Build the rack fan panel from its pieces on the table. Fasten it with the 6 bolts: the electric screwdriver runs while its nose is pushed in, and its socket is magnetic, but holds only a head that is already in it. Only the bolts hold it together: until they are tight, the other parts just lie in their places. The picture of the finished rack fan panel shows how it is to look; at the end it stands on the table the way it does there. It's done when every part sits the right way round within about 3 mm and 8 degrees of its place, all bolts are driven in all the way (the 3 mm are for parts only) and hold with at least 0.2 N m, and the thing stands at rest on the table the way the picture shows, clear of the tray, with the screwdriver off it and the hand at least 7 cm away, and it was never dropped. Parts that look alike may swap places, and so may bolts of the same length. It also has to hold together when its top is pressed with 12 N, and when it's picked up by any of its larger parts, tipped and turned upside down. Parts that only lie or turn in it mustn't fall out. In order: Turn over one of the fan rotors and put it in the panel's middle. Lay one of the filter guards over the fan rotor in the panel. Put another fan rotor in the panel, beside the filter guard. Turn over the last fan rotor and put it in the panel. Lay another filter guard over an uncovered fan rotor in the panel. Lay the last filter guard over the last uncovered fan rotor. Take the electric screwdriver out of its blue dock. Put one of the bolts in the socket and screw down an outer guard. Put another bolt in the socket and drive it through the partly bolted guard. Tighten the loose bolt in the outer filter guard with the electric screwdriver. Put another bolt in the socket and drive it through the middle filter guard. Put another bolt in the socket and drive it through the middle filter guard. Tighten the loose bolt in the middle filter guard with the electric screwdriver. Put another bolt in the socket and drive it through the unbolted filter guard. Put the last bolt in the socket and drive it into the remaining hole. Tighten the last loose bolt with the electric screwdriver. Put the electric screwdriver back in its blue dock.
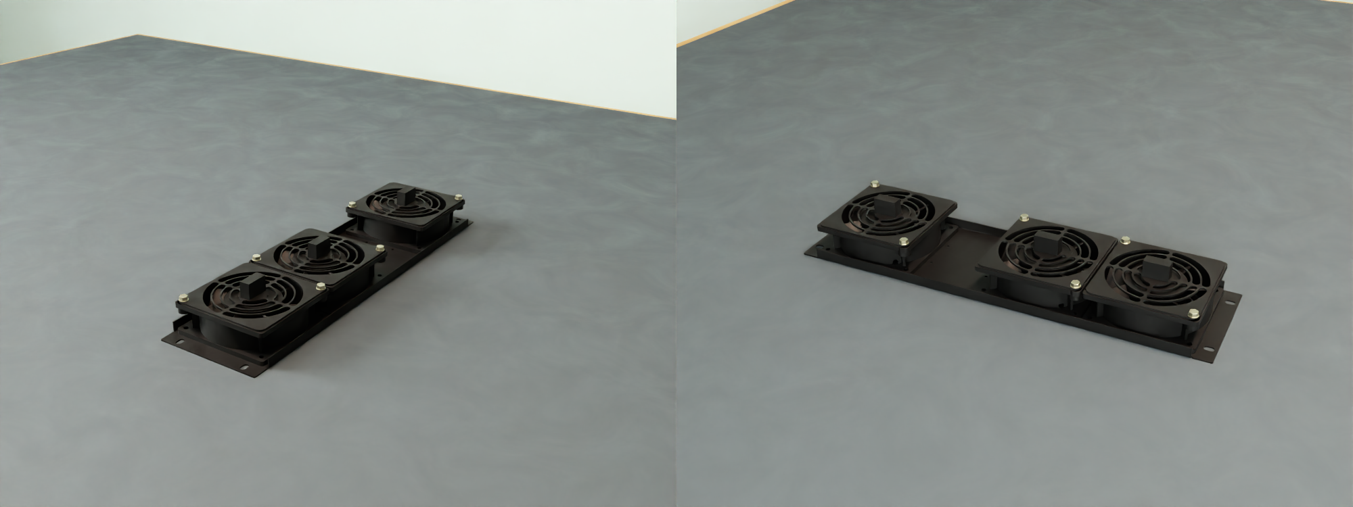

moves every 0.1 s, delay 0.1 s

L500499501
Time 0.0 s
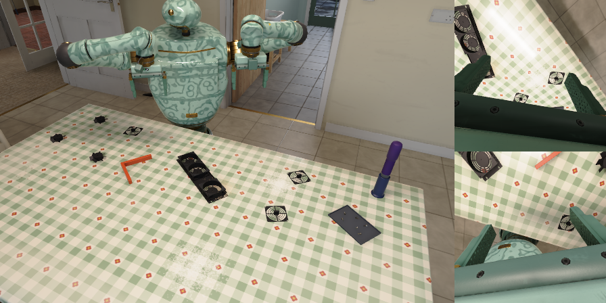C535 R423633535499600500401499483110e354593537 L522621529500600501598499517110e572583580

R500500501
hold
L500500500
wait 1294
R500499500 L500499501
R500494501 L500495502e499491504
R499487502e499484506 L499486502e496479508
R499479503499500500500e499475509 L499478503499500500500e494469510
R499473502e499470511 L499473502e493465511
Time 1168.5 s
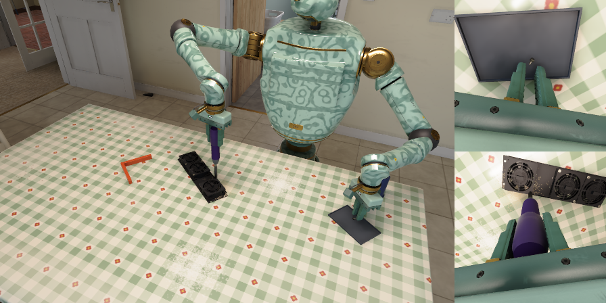C535 R490653481499600500420499560037e461573541 L615698434500600501476499597015e674644476

hold
hold
hold
hold
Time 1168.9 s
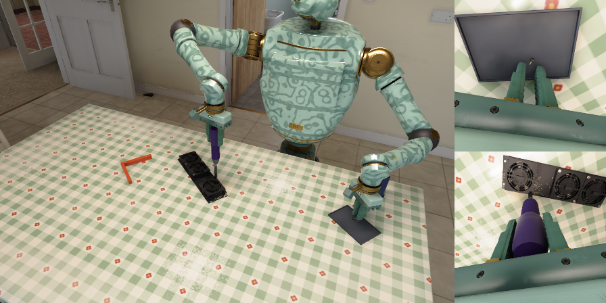C535 R490653481499600500420499560037e461573541 L615698434500600501476499597015e674644476

hold
hold
hold
hold
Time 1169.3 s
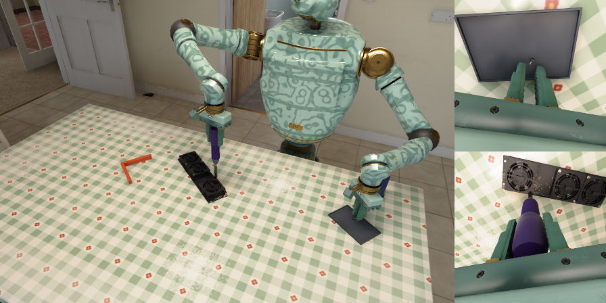C535 R490653481499600500420499560037e461573541 L615698434500600501476499597015e674644476

hold
hold
hold
hold
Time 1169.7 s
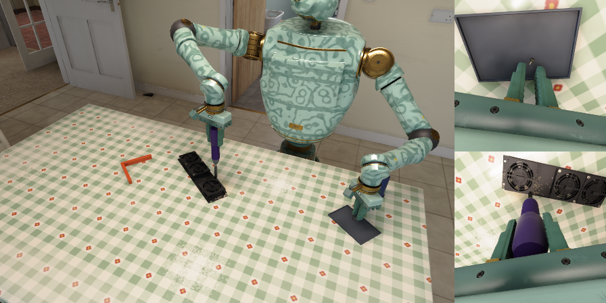C535 R490653481499600500420499560037e461573541 L615698434500600501476499597015e674644476

hold
hold
hold
hold
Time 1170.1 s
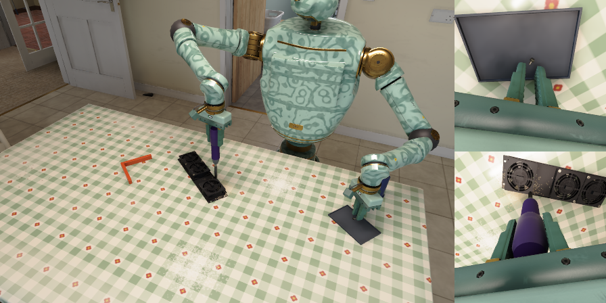C535 R490653481499600500420499560037e461573541 L615698434500600501476499597015e674644476

hold
hold
hold
hold
